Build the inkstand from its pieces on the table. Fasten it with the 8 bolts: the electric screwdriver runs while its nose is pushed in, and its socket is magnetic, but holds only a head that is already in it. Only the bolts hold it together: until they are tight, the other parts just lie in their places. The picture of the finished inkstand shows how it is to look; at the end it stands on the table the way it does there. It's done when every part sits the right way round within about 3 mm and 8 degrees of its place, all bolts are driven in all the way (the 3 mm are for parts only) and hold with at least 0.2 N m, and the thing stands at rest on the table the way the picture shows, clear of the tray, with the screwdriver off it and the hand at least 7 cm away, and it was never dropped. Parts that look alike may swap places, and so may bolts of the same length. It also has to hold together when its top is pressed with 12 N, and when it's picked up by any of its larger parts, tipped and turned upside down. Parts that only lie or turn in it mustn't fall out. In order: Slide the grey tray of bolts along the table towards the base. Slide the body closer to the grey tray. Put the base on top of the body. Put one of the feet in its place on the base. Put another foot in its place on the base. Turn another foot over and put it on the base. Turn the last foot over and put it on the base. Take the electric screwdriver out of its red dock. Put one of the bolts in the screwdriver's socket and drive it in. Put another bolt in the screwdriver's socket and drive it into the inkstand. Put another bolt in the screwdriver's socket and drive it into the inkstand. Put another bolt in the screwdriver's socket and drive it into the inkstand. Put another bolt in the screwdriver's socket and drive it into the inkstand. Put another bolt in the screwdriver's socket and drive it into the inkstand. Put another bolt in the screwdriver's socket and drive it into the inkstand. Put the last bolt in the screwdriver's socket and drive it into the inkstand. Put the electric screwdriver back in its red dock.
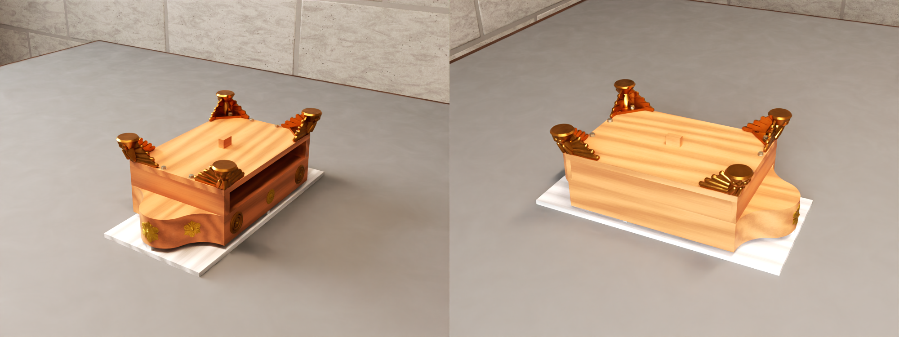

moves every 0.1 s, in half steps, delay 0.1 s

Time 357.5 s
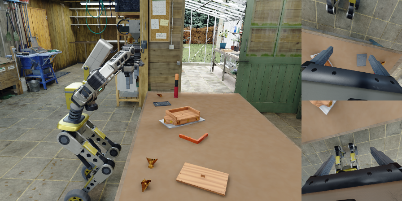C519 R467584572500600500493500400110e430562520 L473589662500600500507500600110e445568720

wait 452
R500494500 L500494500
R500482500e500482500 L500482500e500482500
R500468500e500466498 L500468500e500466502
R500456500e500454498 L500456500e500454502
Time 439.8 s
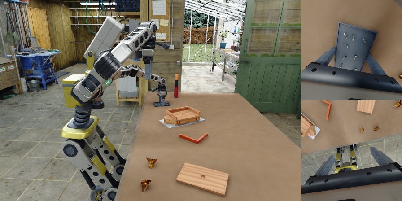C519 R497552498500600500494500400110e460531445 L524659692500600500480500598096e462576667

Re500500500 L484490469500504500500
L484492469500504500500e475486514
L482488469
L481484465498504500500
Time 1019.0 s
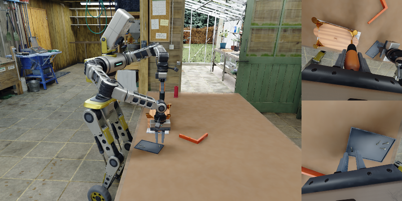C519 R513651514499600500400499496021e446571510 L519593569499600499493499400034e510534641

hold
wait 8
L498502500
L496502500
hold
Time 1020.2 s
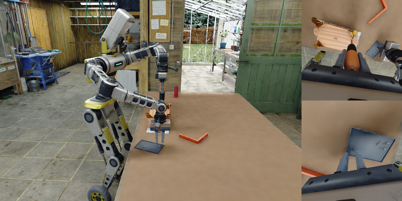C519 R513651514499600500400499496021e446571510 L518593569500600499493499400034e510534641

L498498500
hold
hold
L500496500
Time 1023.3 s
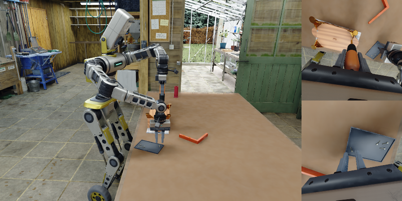C519 R513651514500600500400500496021e446571510 L518597569499600499493499400034e511535640

hold
Le504518500
L500520500
hold
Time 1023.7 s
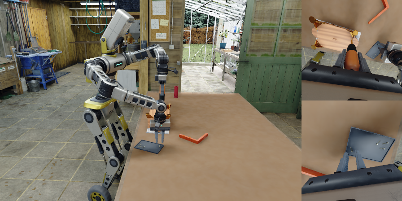C519 R513651514500600500400500496021e446571510 L518597569500600499493499400034e511536640

hold
hold
hold
L500520500
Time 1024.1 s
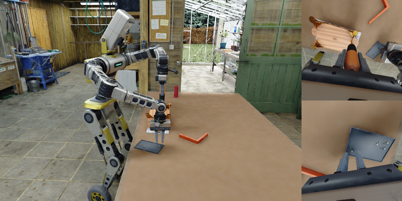C519 R513651514500600500400500496021e446571510 L518597569499600499493499400034e511537641

hold
hold
hold
hold
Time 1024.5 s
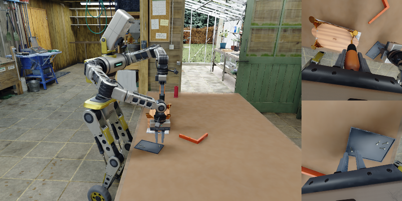C519 R513651514500600500400500496021e446571510 L518597569499600499493499400034e511537641

L500520500
hold
hold
hold
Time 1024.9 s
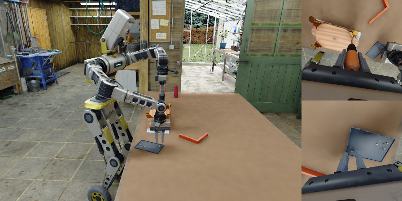C519 R513651514500600500400500496021e446571510 L518597569500600499493499400034e511537641

L500520500
hold
hold
hold
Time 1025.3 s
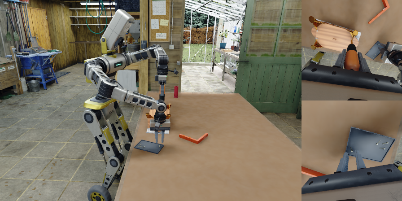C519 R513651514500600500400500496021e446571510 L518597569500600499493499400034e511537641

hold
L500520500
hold
hold
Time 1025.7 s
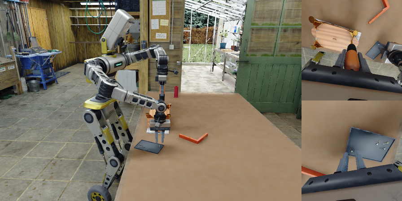C519 R513651514500600500400500496021e446571510 L518597569500600499493499400034e511537641

hold
hold
L500520500
hold
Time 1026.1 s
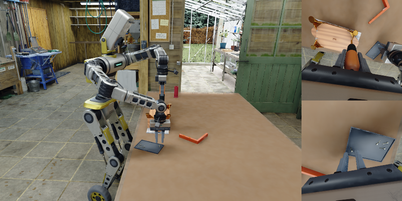C519 R513651514500600500400500496021e446571510 L518598569500600499493499400034e511537641

hold
hold
hold
hold
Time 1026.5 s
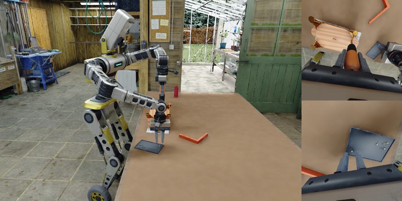C519 R513651514500600500400500496021e446571510 L518598569499600499493499400034e511537641

L500520500
L500520500502502500500
hold
hold
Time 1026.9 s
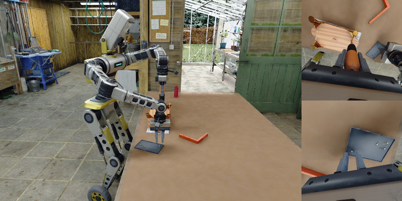C519 R513651514500600500400500496021e446571510 L518598569500600499493499400034e511537640

hold
L500522502
R502512498500496500500
R502528496498492498494
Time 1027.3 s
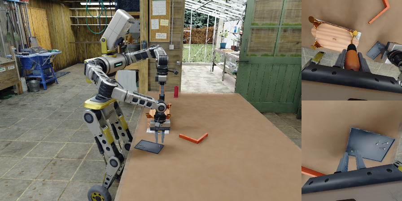C519 R513651514500600500400500496021e446571510 L518598569500600499493499400034e511537640

R500534496498492498500
R500530500
R502520500
hold
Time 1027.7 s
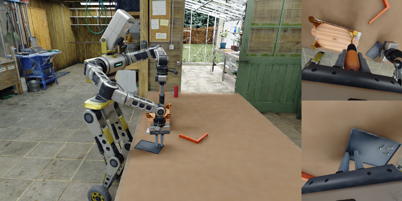C519 R513657514500600499400500491015e446574511 L518598569500600499493499400034e511537641

hold
R502504498502500500485
hold
R500506500500500502500
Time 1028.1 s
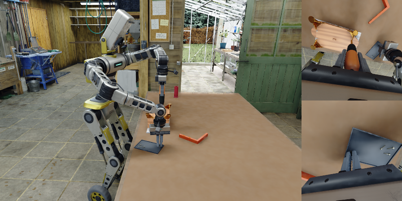C519 R513657514501600500400501491006e446574511 L518598569500600499493499400034e511537641

hold
hold
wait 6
R494506500
R488506501
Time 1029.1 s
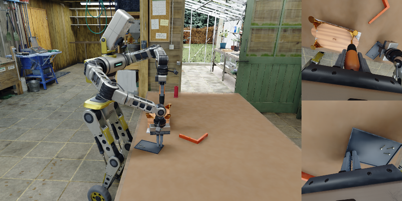C519 R513657514501600499400501491006e447574511 L518598569500600499493499400034e511537641

R482506499
R482506499
R488506499
R496506500500500502515
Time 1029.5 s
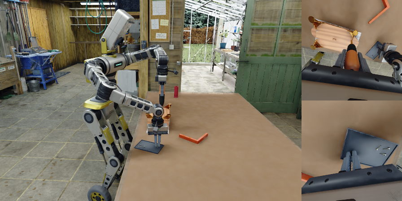C519 R510657514501600500400501491006e443574509 L518598569500600499493499400034e511537641

R498506500500500502512
hold
L500524500
hold
hold
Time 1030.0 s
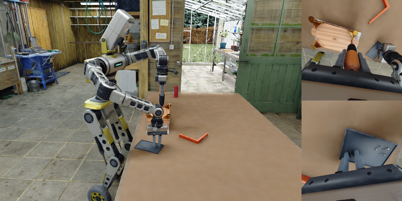C519 R509658514500600500400500491018e444574509 L518598569500600499493499400034e511537640

hold
hold
hold
hold
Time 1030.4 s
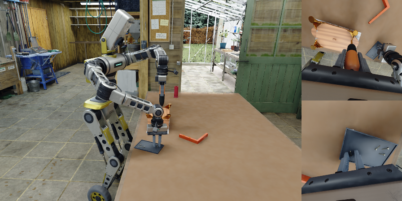C519 R509658514500600500400500491018e444574510 L518598569500600499493499400034e511537640

hold
R502498498
R502490496
R503490492
R503494486
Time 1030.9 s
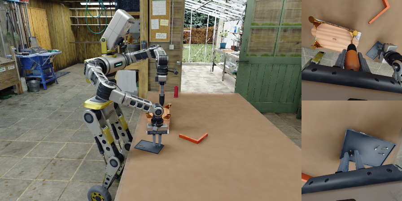C519 R509656514500600500400500491018e443573509 L518598569500600499493499400034e511537640

R503500486
hold
L500522502
hold
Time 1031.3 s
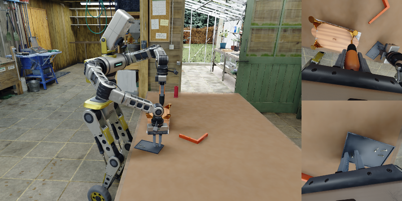C519 R509656512500600500400500491018e443573509 L518598569500600499493499400034e511537640

hold
hold
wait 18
R502502500500500500495
R502512500
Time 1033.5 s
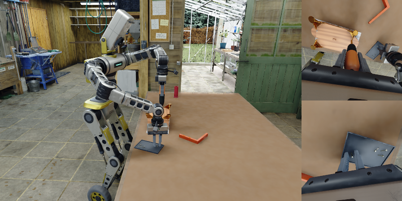C519 R509656512500600500400500491013e443573509 L518598569500600499493499400034e511537641

R502520500502502502500
R502516500
hold
hold
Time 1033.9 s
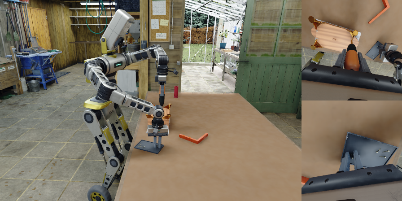C519 R510658512499600500400499492013e444574510 L518598569500600499493499400034e511537641

R502504498500500500487
hold
hold
hold
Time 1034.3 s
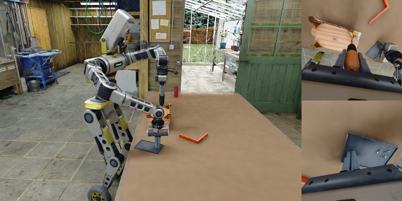C519 R510658512500600500400500492001e444575510 L518598569500600499493499400034e511537641

hold
hold
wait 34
R500496500 L500518500
R500482500 L500508500
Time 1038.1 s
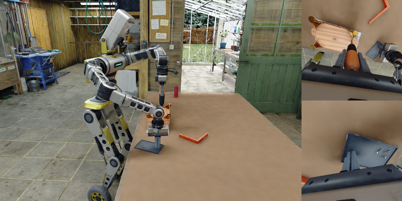C519 R510658512500600500400500492001e444575510 L518598569500600499493499400034e511537641

R500462506504502500500e491474489 L500492500
R496448520512508497500 L500474500
R487438539524516496500 L498458504496502500500
R477430562538526493500 L495434512484508503500
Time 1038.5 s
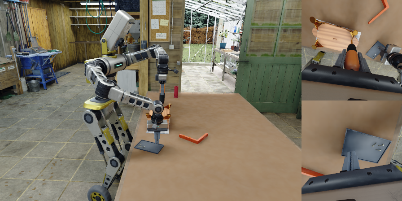C519 R509650515501600506400501497001e442570508 L518595568499600499493499400034e510537640

R472426576546532493500 L490440525468518506500
R472424582550532492500 L487462537451526512500
R474426582550532492500 L485484543439532515500
R476430578548532492500 L487498541437534515500
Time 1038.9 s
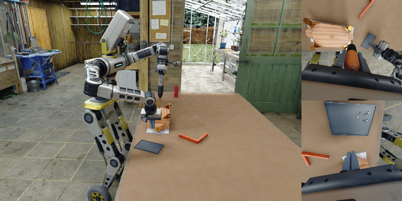C519 R503633531512592537402504520001e429567502 L516584574492596472479471407034e517533658

R481442570544528493500 L490508529443532512500
R488468557534522495500 L491518515455526509500
R497492544522514496500 L492522503469518508500
R504510530 L491522491484508505500
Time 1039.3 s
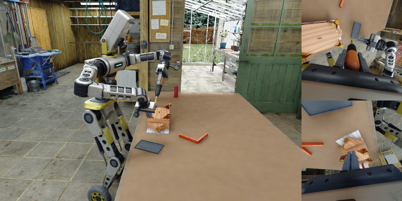C519 R499623544524578557408500539001e417567500 L514587580475577442465437431034e523548683

R505514518 L493520486
R503510508
R500504502
hold
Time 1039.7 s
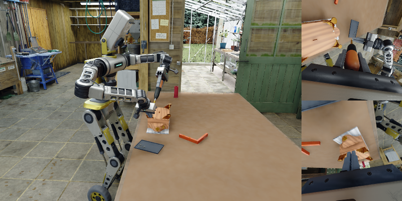C519 R500625548526577559408500540001e417568500 L513590578473575439465434434034e523553683

hold
hold
L500500500498500500500
hold
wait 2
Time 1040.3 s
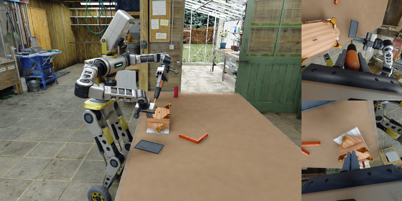C519 R500626548526577559408500540001e417568500 L513590578473574439465433434034e523554683

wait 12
R500500502
R499500508
R499500512
R499496510
R501494508
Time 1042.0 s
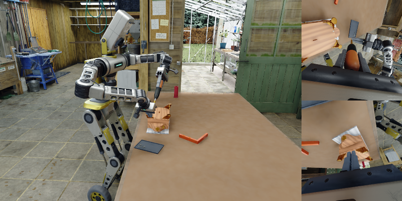C519 R500625549526577559408500540001e418568500 L513590578473574439465433434034e524554683

R500494504
hold
hold
hold
R500500500
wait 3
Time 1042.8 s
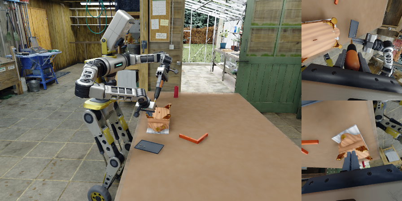C519 R500625550526577559408500540001e418568500 L513590578473574439465433434034e523554683

R500498502
R502494506
R502492506
R502492506e506492500
R502492506 Le500492498
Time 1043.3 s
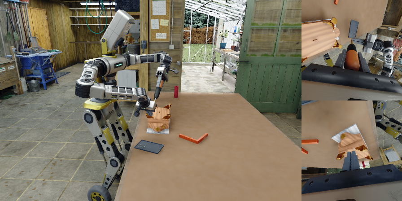C519 R501624551525577558408500540001e418568500 L513590578473574439465433434034e523554683

R505490508
R505488510
R505488510
R505488512
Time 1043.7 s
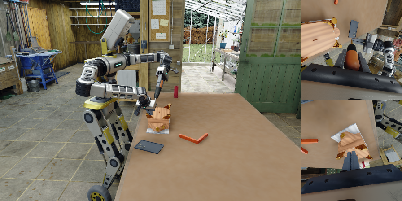C519 R501623551525578558409500540001e419566500 L513590578473574439465433434034e523552684

R505490512
hold
hold
hold
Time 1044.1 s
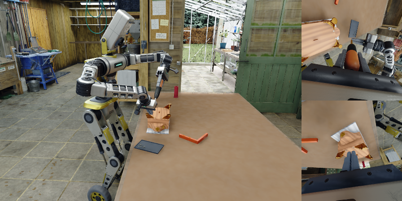C519 R501622552525578558409500541001e420566500 L513589578473574439465433434034e523552684

hold
R502496504
R500500500
R500504498
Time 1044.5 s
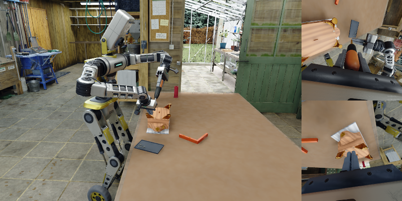C519 R501623552525578558409500540001e419566500 L513590578473575439465434434034e523552684

R500504498
R500502498
hold
hold
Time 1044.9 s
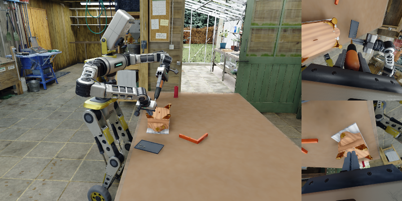C519 R501623551526577558408500540001e419566500 L513590578473575439465434434034e523552683

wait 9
R500502502500500500515
hold
hold
hold
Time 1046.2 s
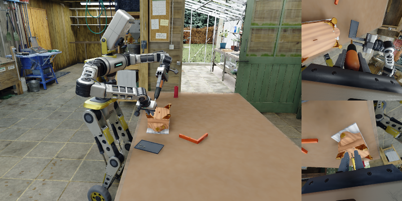C519 R501624552526577558408500540016e419566500 L513590578473574439465433434034e523552683

hold
hold
hold
hold
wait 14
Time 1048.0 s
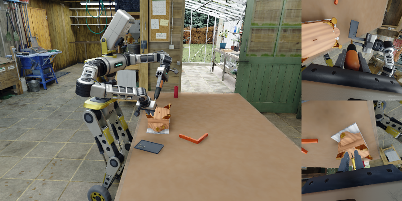C519 R501624552526577558408500540016e419566500 L513590578473574439465433434034e523553683

hold
hold
hold
hold
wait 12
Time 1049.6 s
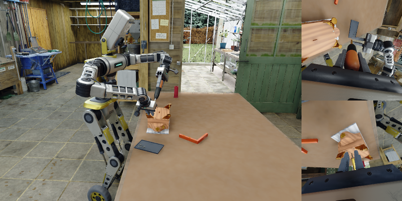C519 R501624552526577558408500540016e419566500 L513590578473574439465433434034e523553683

hold
hold
hold
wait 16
R500498498 L500496502
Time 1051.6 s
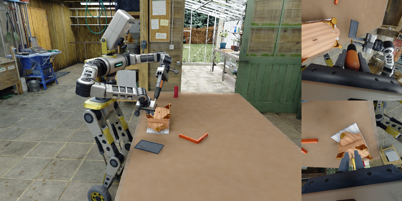C519 R501624552526577558408500540016e419566500 L513590578473574439465433434034e523553683

R495488488 L505486508502498500500
R490482477498502502500 L511476513508496497500
R487506455487512511500 L519470507525484492500
R485540433475524520500 L524472494543472489500
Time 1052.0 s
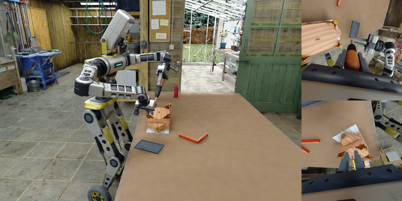C519 R500622548525578557409499542016e417566500 L515587580476578442466437430034e523550684

R484566419468532526500 L529478482553466486500
R484574415462534531500 L532484478557464486500
R482576417460534531500 L534490477551468486500
R482574419462536529500 L530498478541474487500
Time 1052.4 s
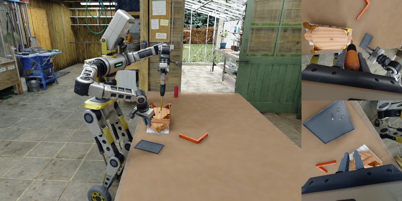C519 R496636531518594530422495562016e418565500 L521583576495597474482474405034e519534665

R482566427466532527500 L521518482527482490500
R485554439472526522505 L511532489514490495500
R489538457479518518500 L506536496506496498500
R492524473485512511500 L504528498
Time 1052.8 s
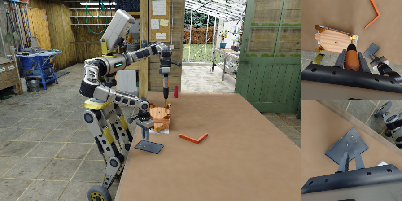C519 R493649516503600505438498579021e424567501 L525588573503600492493492401034e513532649

R495512484 L500516498500500500500
hold
R500500500500500500500
hold
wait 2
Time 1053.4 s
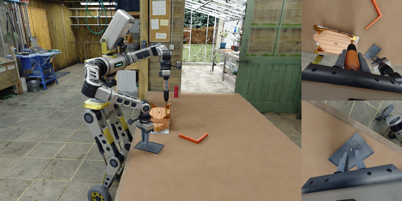C519 R492651513500600500441500581021e427568502 L525591572503600492493493401034e514534648

hold
hold
hold
hold
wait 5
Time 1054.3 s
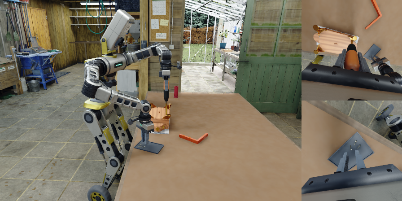C519 R492651513500600500441500581021e427568502 L525591572503600492493492401034e514534648

hold
hold
hold
hold
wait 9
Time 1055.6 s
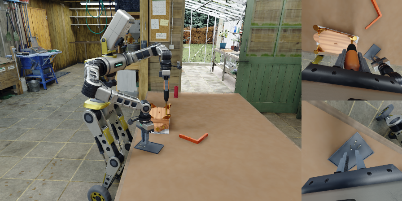C519 R492651513500600500441500581021e427568502 L525591572503600492493492401034e514534648

hold
hold
hold
hold
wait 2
